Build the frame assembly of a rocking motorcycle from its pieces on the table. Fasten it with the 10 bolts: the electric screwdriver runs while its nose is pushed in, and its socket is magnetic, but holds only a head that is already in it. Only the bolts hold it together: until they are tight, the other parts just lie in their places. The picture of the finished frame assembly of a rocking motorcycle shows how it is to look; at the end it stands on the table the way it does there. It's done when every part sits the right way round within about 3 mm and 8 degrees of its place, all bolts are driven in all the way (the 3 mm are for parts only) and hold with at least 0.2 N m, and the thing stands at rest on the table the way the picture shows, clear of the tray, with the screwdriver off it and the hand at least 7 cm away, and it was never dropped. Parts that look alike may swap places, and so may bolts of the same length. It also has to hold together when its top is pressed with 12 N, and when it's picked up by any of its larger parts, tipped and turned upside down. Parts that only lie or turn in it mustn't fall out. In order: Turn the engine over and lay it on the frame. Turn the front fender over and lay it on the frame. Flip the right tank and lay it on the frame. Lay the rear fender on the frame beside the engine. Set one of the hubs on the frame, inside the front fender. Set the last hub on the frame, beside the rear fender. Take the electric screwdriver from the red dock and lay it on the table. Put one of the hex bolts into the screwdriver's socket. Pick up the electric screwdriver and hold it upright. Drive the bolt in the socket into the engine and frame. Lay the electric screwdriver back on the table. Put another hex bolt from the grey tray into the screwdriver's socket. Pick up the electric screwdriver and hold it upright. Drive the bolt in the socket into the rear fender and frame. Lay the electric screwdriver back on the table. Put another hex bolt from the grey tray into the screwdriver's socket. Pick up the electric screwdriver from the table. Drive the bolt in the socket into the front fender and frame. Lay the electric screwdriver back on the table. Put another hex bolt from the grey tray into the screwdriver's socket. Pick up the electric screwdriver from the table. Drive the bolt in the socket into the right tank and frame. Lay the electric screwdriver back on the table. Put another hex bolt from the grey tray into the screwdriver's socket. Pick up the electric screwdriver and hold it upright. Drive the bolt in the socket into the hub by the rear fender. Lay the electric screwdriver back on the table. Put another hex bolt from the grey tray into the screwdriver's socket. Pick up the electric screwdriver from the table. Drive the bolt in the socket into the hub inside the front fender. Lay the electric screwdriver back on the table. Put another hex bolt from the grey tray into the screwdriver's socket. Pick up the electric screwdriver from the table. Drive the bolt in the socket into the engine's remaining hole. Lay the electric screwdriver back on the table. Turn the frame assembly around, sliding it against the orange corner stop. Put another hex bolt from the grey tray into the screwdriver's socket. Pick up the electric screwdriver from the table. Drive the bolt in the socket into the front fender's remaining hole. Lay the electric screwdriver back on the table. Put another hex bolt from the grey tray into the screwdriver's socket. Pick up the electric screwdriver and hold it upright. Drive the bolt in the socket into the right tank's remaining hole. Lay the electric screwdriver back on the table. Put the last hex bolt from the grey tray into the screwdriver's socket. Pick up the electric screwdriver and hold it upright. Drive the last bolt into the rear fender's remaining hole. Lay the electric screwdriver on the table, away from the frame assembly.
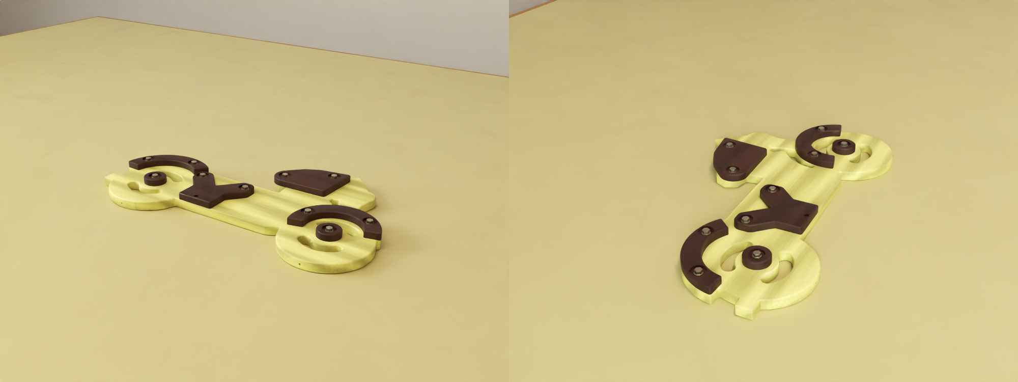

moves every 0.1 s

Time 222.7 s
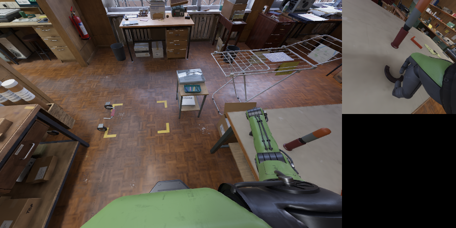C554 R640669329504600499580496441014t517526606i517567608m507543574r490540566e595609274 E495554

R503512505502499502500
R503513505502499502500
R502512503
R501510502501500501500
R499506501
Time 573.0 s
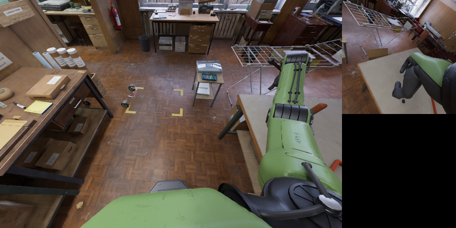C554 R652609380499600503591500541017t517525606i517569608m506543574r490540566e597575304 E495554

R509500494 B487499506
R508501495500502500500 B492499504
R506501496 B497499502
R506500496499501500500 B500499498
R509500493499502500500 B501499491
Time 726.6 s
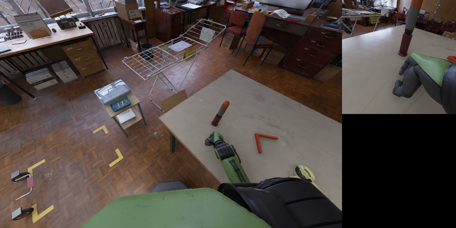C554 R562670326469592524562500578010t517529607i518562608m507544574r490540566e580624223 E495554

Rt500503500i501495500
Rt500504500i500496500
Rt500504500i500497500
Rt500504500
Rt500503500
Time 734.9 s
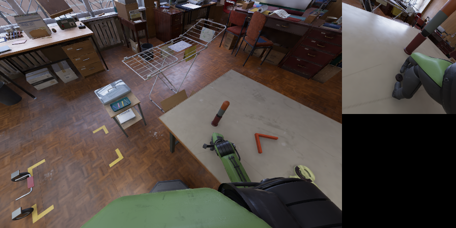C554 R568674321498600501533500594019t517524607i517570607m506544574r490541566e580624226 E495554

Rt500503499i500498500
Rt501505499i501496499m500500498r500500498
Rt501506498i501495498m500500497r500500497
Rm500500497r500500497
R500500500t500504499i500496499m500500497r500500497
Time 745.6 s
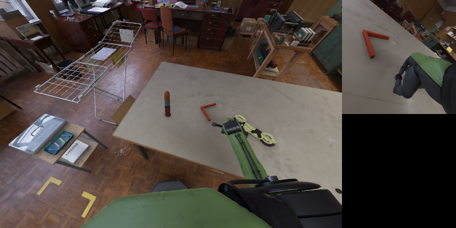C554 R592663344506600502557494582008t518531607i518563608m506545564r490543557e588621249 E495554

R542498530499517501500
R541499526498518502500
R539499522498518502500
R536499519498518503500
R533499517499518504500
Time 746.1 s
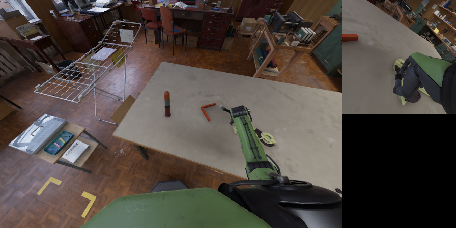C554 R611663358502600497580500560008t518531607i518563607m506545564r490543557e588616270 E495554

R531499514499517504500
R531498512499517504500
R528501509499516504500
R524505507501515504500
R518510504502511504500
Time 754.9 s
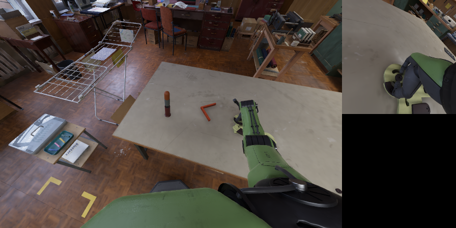C554 R628671365489599498595511530016t517525607i517568608m506544570r490542562e586605290 E495554

R499497500r500499503
R499492500500500499500r500499502
R500486499
R500481500499501499500
R500479500498501499500
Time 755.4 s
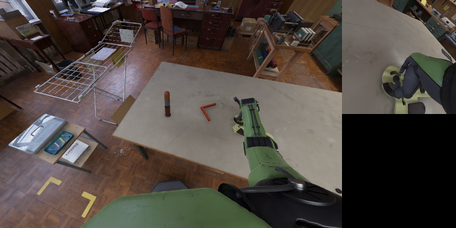C554 R628666365491600498595510529017t517525607i517569608m506544574r490540566e587605288 E495554

R500479500497501499500
R501485500498501500500
R500493500
R500498500
hold
hold
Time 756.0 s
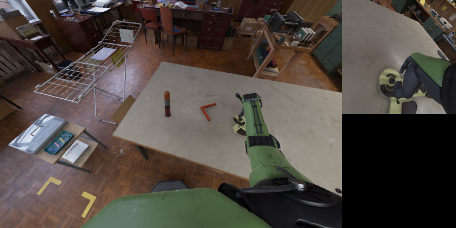C554 R628660365491600495596510527017t517525607i517569608m506544574r490540566e588604289 E495554

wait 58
R502498500499498499500t499498500i499502500
R507496499499495497500
R512492498498491495500
R516489497497487493500
R518487496496485492500
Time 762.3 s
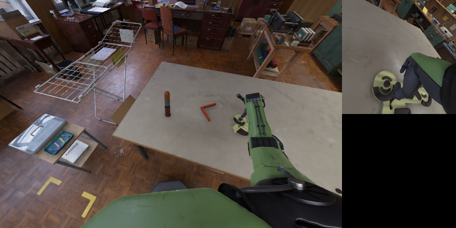C554 R633657364498600492592505539020t517523607i517571608m506544574r490540566e591604287 E495554

R519486496495485491500
R519485496495485491500
R518485496495485491500
R516487497495487492500
R513488498496489493500
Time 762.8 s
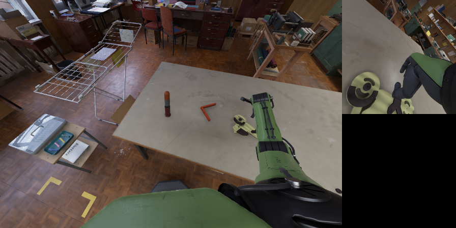C554 R643649362517597485579496562020t516523607i517571608m506544574r490540566e596602283 E495554

R509492498497492495500
hold
hold
R499500500500500500500
hold
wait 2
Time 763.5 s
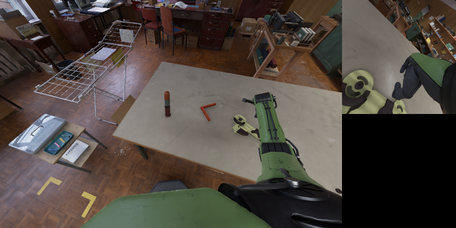C554 R645647362523596484574494567020t516523607i517571608m506544574r490540566e597602281 E495554

B500500497
R504500496500501499500 B500500488
R513501489500504498500 B500500473
R523502480499507498500 B500500458
R528503474499508497500 B500500446
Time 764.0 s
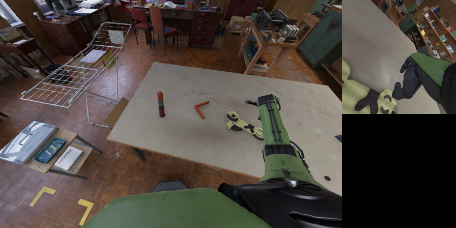C554 R652648356524595481578492562020t516523607i517571608m506544574r490540566e599601281 E495554

R528503474499507496500 B500500436
R524503477499506497500 B500500429
R518502481499506498500 B500500425
R513501486499504498500 B500500424
R506500493500502499500 B500500428
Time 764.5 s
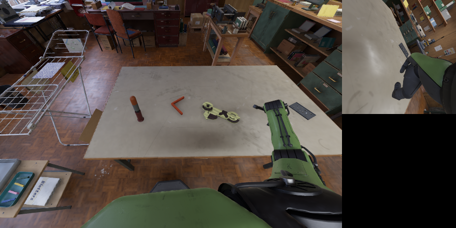C554 R662649347526594477583490555020t516523607i517571608m506544574r490540566e603599277 E495554

R499499500500500500500 B500500434
R492498507500498501500 B500500443
R485497514501496501500 B500500454
R479496519501494502500 B500500468
R474496523501493503500 B500500483
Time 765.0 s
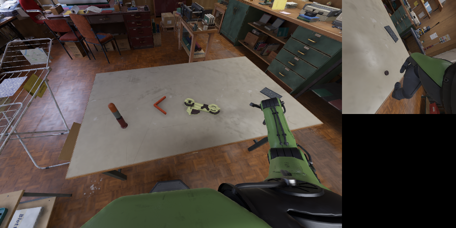C554 R655648353525595480580491560020t516523607i517571608m506544574r490540566e602600277 E495554

R472496526501492503500
R473497525501492503500
R480498518500494502500
R488499511500497502500
hold
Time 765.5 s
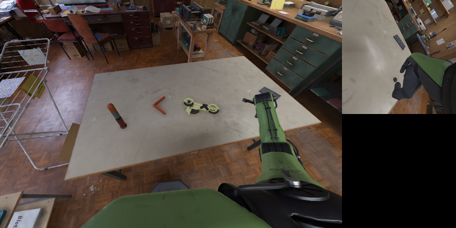C554 R645647362523596483574494567020t516523607i517571608m506544574r490540566e598602281 E495554

R499500501
hold
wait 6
R500505500e500505500
R500513500e500513500
R499522500e500522500
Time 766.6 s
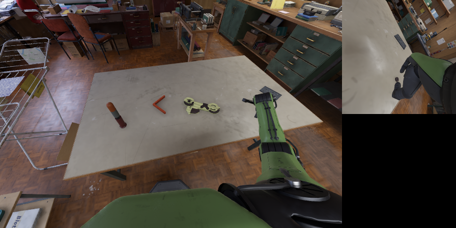C554 R645647362523596483574494567020t516523607i517571608m506544574r490540566e597601282 E495554

R499527500e500528500
R500529500e500531500
R500529501e501532501
R500526501e501532501
R500521501e502528501
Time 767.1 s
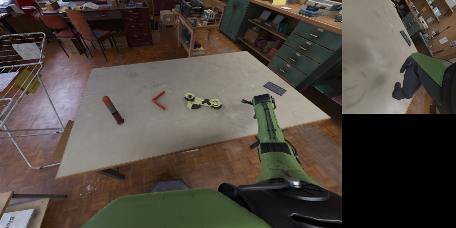C554 R645650362522596484574494567020t516523607i517571608m506544574r490540566e597601281 E495554

R500513500e502522500
R500505500
hold
hold
hold
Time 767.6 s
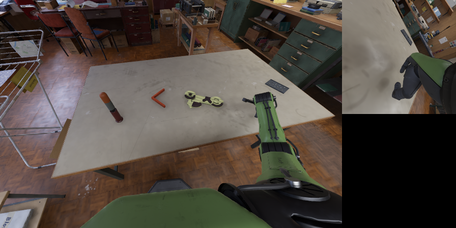C554 R645647362523596483574494567020t516523607i517571608m506544574r490540566e597602282 E495554

hold
hold
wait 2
R500499500
R504496500499497498500
R509493499498493495500
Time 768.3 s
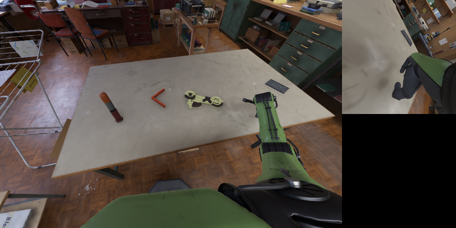C554 R646646362525595483572493569020t516523607i517571608m506544574r490540566e598602281 E495554

R513490498496490492500
R516489498496488491500
R517491499495486490500
R517495499495485490500
R517497499495485489500
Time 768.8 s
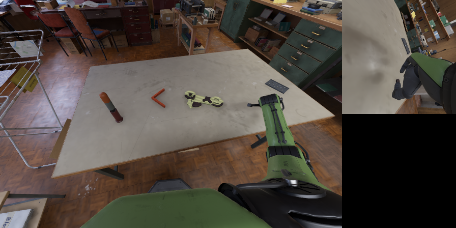C554 R655642361545588484552489585020t516523607i517571608m506544574r490540566e602600278 E495554

R516499498495486489500
R516500498495486489500
R516500498495486489500
R515500498495486489500
R515501498495486489500
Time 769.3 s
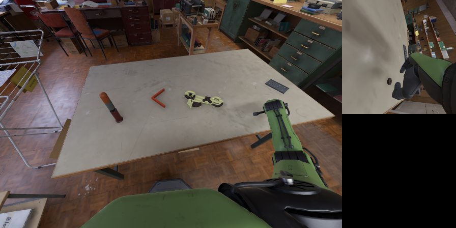C554 R664642360565576491526490596020t516523607i517571608m506544574r490540566e605600273 E495554

R514500498495486489500
R513500499495487489500
R513501499495487489500
R512502499495488490500
R509507499496491493500
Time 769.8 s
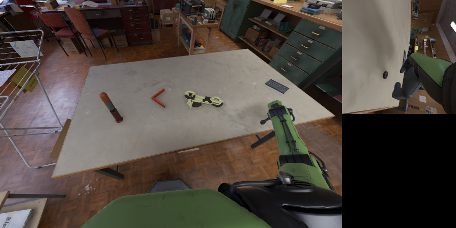C554 R671642360579561501502496600020t516523607i517571608m506544574r490540566e607599270 E495554

R506511499498494496500
R503508499
R501503500
R500500500500500500500
hold
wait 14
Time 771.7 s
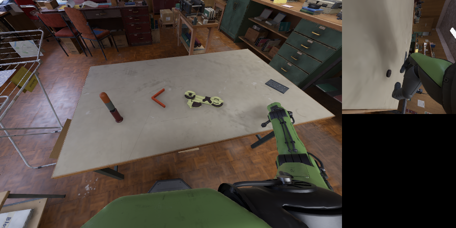C554 R673645360580560503498497600020t516523607i517571608m506544574r490540566e607599270 E495554

R497503500
R493510499499499501500
R491516499499498501500
R493518500499498501500
R497514500499499501500
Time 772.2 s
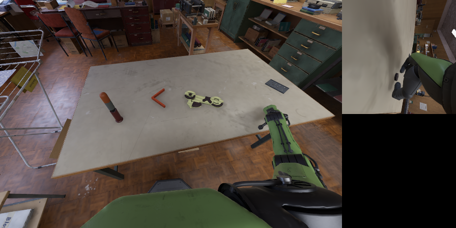C554 R670650360579561504496499600020t516523607i517571608m506544574r490540566e605601270 E495554

hold
R499502500
hold
Rt501503499i500499499
Ri501496499m500500499r500500499
Rt501505498i501494498m500500497r500500497
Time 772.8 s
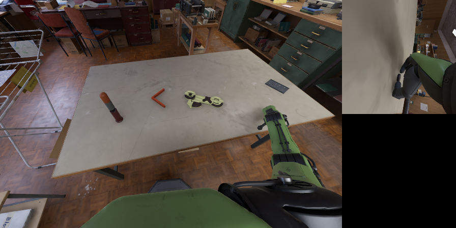C554 R670652360579561504496499600016t517525606i517568607m506544573r490540565e604602271 E495554

Rt501506499i501494498
Ri501495498m500500497r500500497
Rt500504499m500500497r500500497
Rt500503499i500497500m500500497r500500497
Rt500503499m500500497r500500497
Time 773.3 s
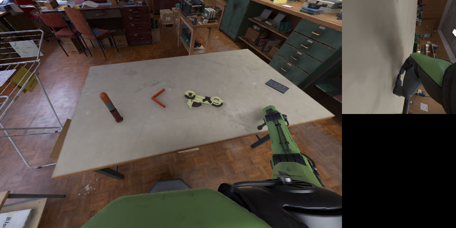C554 R670652360579561504496499600009t517530605i518564606m506544568r490540560e604602271 E495554

Rt501504499i501496499m500500497r500501497
Rt501505499i501495499m500500497
Ri501494499m500500497r500501498
R500500500t500505498m500500497r500501498
Rt501506498i501494498m500501498
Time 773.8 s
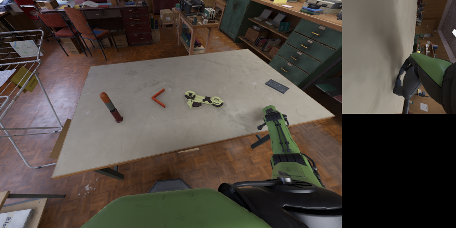C554 R670652360579561504496499600008t518530606i518563607m506544563r490542557e604602271 E495554

Rr500501499
Rr499501499
hold
Rr500501500
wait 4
Rt500506498
hold
hold
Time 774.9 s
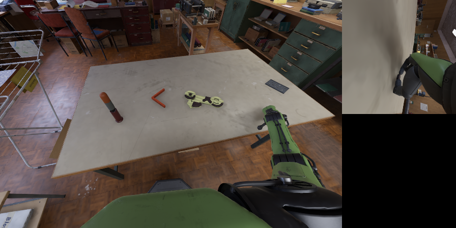C554 R670652360579561504496499600009t517531607i518563607m506545563r490543556e604602271 E495554

hold
Ri501494497
hold
R500500500501500500500
R500498500502501501500
